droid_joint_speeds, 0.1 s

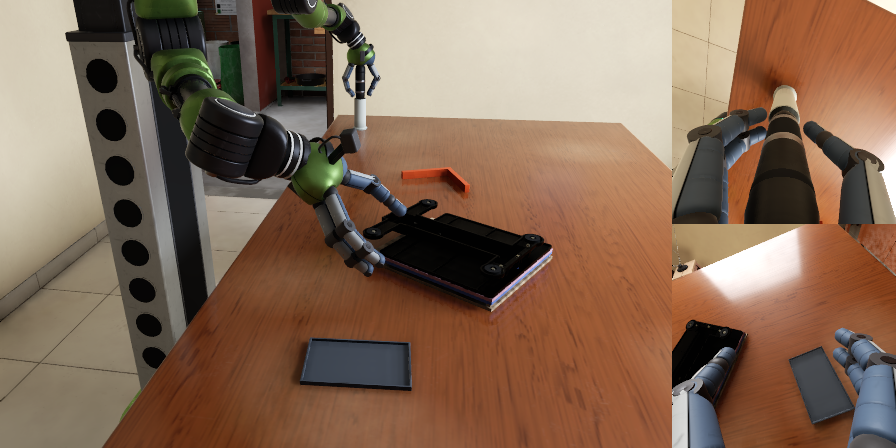R joints 55 -9 95 66 -95 30, 441 -417 192, 75 -3 -66, -17 -97 -15, 109, tips 0 -64 145, 12 63 146, -12 63 147. L joints 81 25 56 39 -68 103, 226 753 124, -1 -2 -100, 97 26 -2, 40, tips 0 30 145, 12 -27 146, -12 -26 146. Torso joints 783. Base. Camera 513 -1068 511, -18 89 -42, 98 20 -2

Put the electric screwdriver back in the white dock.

[0.00, 0.00, 0.00, 0.00, 0.00, 0.00, 0.13, 0.000, 0.000, 0.000, 0.000, 0.000, 0.000, 0.000, 0.000, 0.000, 0.00, 0.01, -0.01, 0.00, 0.00, 0.00, 0.64, 0.000, 0.022, 0.000, 0.000, -0.022, 0.001, 0.000, -0.015, 0.001, 0.000, 0.000, 0.000, 0.00]
